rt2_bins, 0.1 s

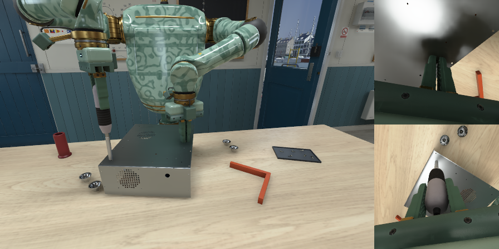R 537 -180 268, -1 -1 -100, -85 -52 2, 31. L 461 32 120, 0 0 -100, -32 95 0, 5. Base. Camera 981 -32 364, -93 13 -35, 14 99 -1

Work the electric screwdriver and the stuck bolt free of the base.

0 128 128 128 128 128 128 255 128 128 128 128 128 128 248 128 128 128
